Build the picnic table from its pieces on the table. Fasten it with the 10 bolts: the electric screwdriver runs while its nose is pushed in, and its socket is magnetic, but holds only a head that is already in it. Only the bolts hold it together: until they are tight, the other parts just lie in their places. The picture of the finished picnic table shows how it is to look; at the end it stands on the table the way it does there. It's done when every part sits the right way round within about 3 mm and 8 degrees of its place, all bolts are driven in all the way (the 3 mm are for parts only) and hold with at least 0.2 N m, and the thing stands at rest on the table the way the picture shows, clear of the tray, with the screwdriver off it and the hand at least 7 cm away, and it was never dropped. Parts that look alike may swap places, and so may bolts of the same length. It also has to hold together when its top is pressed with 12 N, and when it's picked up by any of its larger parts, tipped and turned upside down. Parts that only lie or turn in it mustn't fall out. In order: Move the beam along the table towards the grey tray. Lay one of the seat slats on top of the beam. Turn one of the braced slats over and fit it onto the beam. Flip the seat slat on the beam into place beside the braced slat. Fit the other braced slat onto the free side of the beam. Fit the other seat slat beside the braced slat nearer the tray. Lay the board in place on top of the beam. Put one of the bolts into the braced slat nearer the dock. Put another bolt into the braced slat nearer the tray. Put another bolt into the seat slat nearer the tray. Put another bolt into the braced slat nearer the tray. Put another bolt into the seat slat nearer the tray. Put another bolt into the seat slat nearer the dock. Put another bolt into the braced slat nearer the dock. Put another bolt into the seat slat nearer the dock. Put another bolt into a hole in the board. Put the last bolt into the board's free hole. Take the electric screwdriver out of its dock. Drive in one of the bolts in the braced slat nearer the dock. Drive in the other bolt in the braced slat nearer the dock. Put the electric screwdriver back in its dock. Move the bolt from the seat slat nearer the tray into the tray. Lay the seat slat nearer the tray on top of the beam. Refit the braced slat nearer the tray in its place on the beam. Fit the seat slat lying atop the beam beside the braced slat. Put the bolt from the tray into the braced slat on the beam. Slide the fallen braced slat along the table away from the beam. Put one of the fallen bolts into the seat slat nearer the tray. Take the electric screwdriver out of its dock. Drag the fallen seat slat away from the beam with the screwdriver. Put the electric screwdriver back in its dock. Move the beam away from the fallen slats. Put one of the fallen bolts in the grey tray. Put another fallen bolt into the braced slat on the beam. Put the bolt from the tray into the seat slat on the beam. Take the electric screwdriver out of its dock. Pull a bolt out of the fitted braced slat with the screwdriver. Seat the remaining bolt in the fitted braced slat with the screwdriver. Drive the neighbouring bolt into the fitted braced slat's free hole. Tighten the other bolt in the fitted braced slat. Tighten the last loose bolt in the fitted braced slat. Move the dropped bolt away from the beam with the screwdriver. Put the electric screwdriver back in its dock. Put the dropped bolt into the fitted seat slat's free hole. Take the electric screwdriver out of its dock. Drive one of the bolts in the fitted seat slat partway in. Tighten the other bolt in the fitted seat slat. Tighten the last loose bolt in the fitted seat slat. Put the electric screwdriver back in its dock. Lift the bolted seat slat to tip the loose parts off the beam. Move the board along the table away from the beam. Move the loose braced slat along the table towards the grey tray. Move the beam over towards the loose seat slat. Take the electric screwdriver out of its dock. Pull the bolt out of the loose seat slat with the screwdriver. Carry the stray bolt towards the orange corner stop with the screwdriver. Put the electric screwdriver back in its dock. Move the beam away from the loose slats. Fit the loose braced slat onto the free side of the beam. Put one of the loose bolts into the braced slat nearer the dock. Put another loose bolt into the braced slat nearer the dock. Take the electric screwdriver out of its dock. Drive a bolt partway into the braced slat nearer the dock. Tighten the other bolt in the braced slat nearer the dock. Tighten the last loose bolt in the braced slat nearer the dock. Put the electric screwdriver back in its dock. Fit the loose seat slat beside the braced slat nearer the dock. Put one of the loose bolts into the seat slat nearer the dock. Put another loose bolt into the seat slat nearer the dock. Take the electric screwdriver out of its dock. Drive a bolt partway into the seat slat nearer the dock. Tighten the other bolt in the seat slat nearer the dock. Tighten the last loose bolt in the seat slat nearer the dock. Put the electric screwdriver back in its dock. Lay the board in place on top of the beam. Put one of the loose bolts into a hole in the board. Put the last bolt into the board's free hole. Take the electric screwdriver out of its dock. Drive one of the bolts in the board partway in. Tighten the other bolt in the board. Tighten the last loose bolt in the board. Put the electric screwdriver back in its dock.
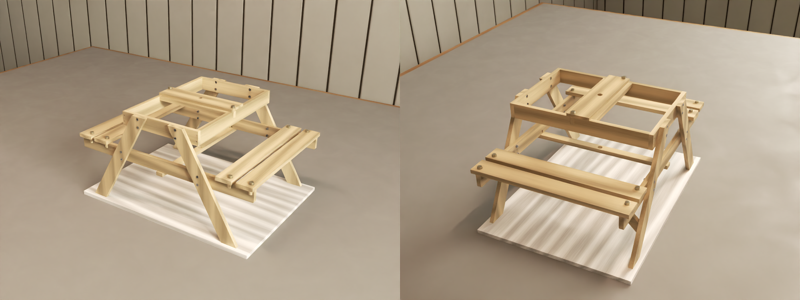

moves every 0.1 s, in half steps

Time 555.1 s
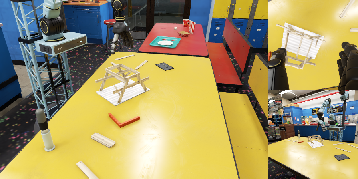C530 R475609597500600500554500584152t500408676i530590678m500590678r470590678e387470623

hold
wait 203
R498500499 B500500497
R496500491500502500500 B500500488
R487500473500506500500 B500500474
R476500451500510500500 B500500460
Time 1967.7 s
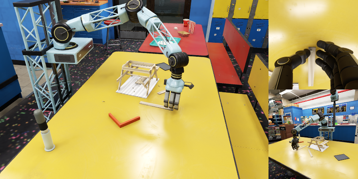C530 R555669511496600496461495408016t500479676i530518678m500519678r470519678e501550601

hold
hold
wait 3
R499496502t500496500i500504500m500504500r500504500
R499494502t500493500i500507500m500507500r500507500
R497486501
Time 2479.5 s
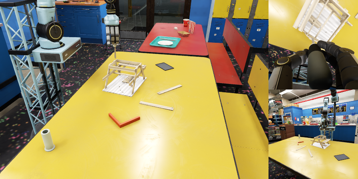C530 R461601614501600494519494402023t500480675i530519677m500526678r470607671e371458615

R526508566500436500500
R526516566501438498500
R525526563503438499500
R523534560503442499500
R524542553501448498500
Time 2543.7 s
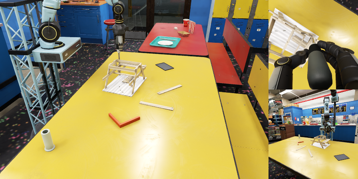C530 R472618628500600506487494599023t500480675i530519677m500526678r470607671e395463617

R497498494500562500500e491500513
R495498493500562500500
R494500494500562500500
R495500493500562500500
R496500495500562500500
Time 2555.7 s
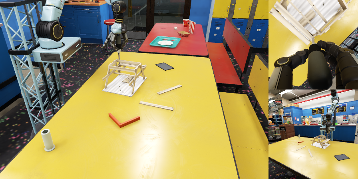C530 R469618632494600499406494466023t500480675i530519677m500526678r470607671e389474663

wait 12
R500494500
hold
hold
hold
hold
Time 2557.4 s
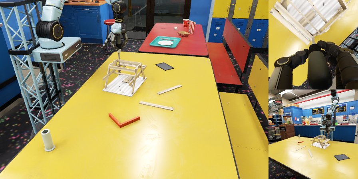C530 R469618632494600499406494466023t500480675i530519677m500526678r470607671e389474663

hold
hold
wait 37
R498498499
R498500499
hold
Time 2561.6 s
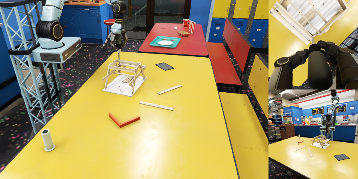C530 R469618632494600499406494466023t500480675i530519677m500526678r470607671e389474663

R500500500
hold
hold
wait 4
R500502500
R500504500
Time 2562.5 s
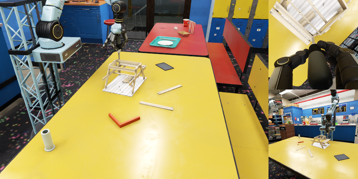C530 R469618632494600499406494466023t500480675i530519677m500526678r470607671e389475663

R500508500
R500510500
R500508500500502500500
hold
hold
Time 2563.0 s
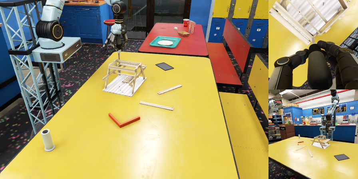C530 R469619632494600499406494467023t500480675i530519677m500526678r470607671e390475664

R499506497
hold
hold
hold
hold
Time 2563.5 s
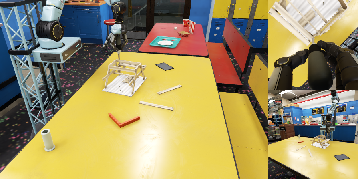C530 R469619632494600499406494467023t500480675i530519677m500526678r470607671e390475664

hold
hold
R500504500
hold
Rt500524489
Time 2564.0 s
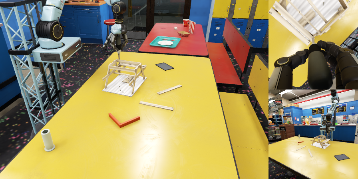C530 R469619632494600499406494467023t500480675i530519677m500526678r470607671e390475664

hold
R501502498
R500498500
R498496499
hold
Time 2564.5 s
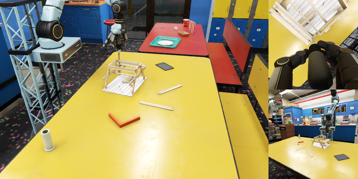C530 R469619632494600499406494467023t500480675i530519677m500526678r470607671e390475663

hold
hold
hold
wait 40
R498502508492500498500
R493504521480500494500e467514541
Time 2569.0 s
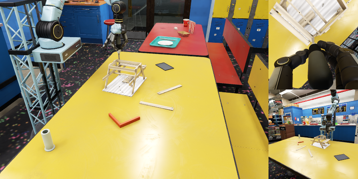C530 R468619633495600495406494467023t500480675i530519677m500526678r470607671e389475665

R489506533473500490500
R488510535472500489500
R487512536469500490500
R486514538467500489500
R486516535467500489500
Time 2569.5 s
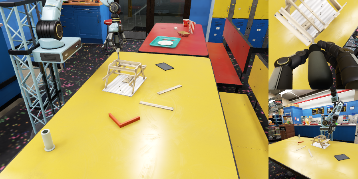C530 R465621642505595468405494469023t500480675i530519677m500526678r470607671e373486687

R490508522479500493500
R498498508
R503486495502500501500
R502478492508500502500
R501482494
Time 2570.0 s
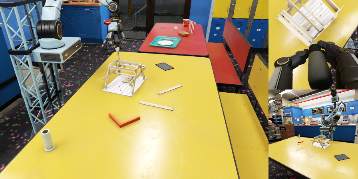C530 R465619643506593465405495469023t500480675i530519677m500526678r470607671e368490693

hold
hold
hold
hold
hold
hold
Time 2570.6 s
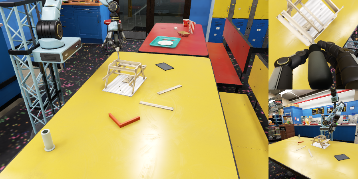C530 R465619642506594465405494469023t500480675i530519677m500526678r470607671e368490692

hold
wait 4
R501496498500496500500
R505492496501492503500
R513488489500482504500
R526486482501468507500
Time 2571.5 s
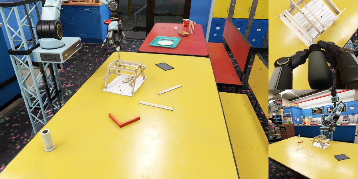C530 R466618642506594466407493465023t500480675i530519677m500526678r470607671e369488689

R534488475502456510500
R542488468501444512500
R546490465501438512500
R546492465502436513500
R543492466503440511500
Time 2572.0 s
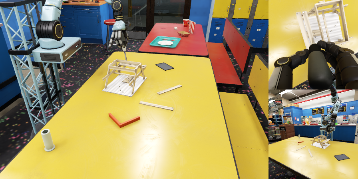C530 R476616634512595471435485425023t500480675i530519677m500526678r470607671e381477671

R542492468502444510500
R538492471502448510500
R537492472502450510500
R536492471502450508500e534486445
R536492471502450508500
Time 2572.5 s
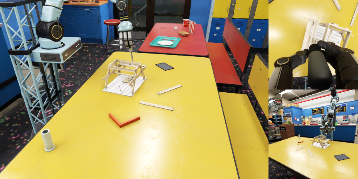C530 R488615626515597480487482402023t500480675i530519677m500526678r470607671e392471654

R536492471502450510500
R537492470502450510500
R536492471502450510500
R537492472502450508500
R538492471502450510500
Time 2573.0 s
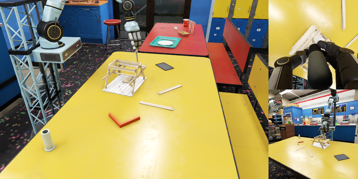C530 R497614619513598487531484406023t500480675i530519677m500526678r470607671e403470640

R541494470502448510500
R544494469502444510500
R544496469502444510500
R541500470502448510500
R532506479502460508500
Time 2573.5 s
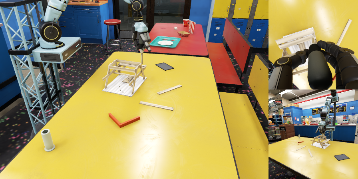C530 R509613611507600494574491433023t500480675i530519677m500526678r470607671e415474630

R521512486502472505500
R511512492
R501508498500496500500
R498504499
R498500499501500498500
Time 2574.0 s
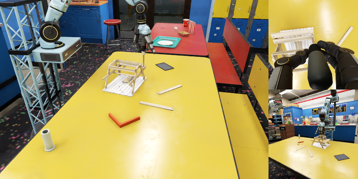C530 R513616609504600496585494448023t500480675i530519677m500526678r470607671e420476628

hold
hold
hold
hold
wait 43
R500498504
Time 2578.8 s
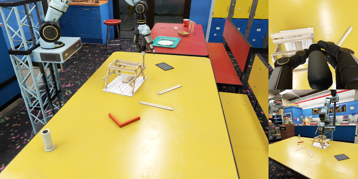C530 R513616609505600496585494448023t500480675i530519677m500526678r470607671e420476628

R503500511
R503500511
R501500507
hold
R498498499
hold
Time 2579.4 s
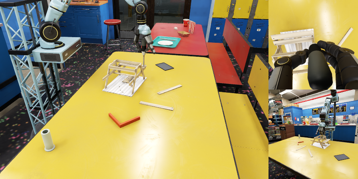C530 R513617610505600496585494448023t500480675i530519677m500526678r470607671e420476629

hold
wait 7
R500500500
hold
R499500502
R497500501
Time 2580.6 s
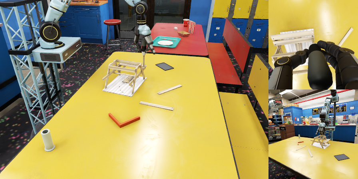C530 R513617611505600496585494448023t500480675i530519677m500526678r470607671e420476629

R497500501
R497500501500506500500
R497500501500520500500
R498500504500532500500
R498500504500536500500
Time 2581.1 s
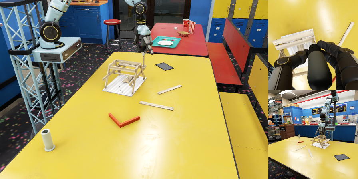C530 R512618611504600495577494437023t500480675i530519677m500526678r470607671e420477631

R498500504500536500500
R497500501500536500500
R497498501500536500500
R498498504500536500500e503512529
R498498504499536502500
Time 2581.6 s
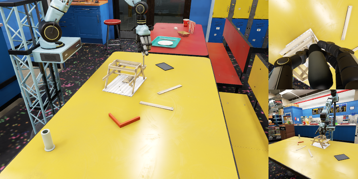C530 R512618612502600494548494412023t500480675i530519677m500526678r470607671e420479636

R499498506500536500500
R501498503500526500500
R501498498500496500500
R502498496500472500500
R500498496500464500500
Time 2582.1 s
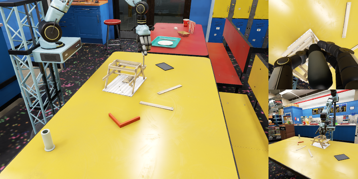C530 R512618612502600494544494410023t500480675i530519677m500526678r470607671e421479638

R500498496500462500500
R501498498500462500500
R500498496500464500500
R500498496500464500500
R500498496500464500500
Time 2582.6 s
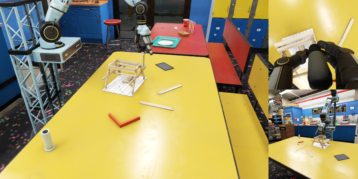C530 R512618611504600495572494431023t500480675i530519677m500526678r470607671e420478632

R501498498500464500500
R501498498500470500500
R501498498500484500500
hold
hold
hold
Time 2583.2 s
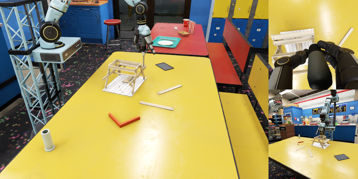C530 R513618611505600496585494448023t500480675i530519677m500526678r470607671e420477629

hold
hold
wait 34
R498500499500496500500
R501500498500472500500
R503500495500446500500
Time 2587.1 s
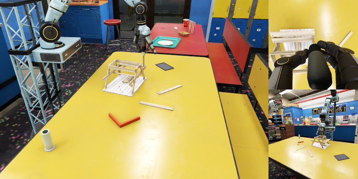C530 R513618610505600496592494460023t500480675i530519677m500526678r470607671e420477628

R506498492500434500500
R506496494502438501500
R501496498502484501500
R495498502500540500500
R492498507500568500500
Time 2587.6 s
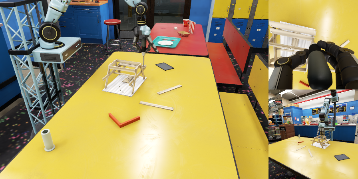C530 R513618610505600497595494471023t500480675i530519677m500526678r470607671e420476624

R494498508500572500500
R494498506500572500500
R494498506500572500500e501510546
R496498507500570500500
R498498508500564500500
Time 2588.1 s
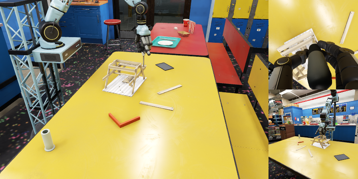C530 R512618612502600494556494417023t500480675i530519677m500526678r470607671e420478635

R499498502500516500500
R502498496500460500500
R503498490500430500500
R502498492500428500500
R502498496500454500500
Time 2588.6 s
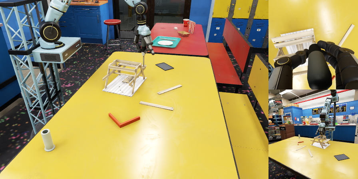C530 R512618611504600495581494441023t500480675i530519677m500526678r470607671e420477630

hold
R500498500500498500500
hold
hold
hold
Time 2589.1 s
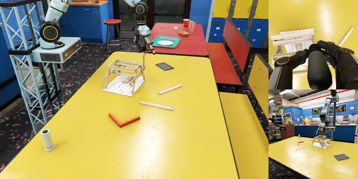C530 R513618610505600496585494448023t500480675i530519677m500526678r470607671e420477629

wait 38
R498498499
R498500499
hold
hold
hold
hold
hold
hold
hold
hold
hold
hold
hold
hold
hold
hold
hold
hold
hold
R498498499
hold
hold
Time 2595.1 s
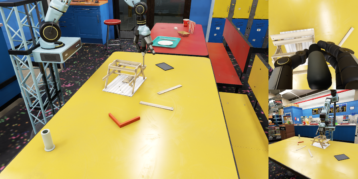C530 R512618610505600496585494447023t500480675i530519677m500526678r470607671e420477629

hold
hold
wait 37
R500496500
hold
hold
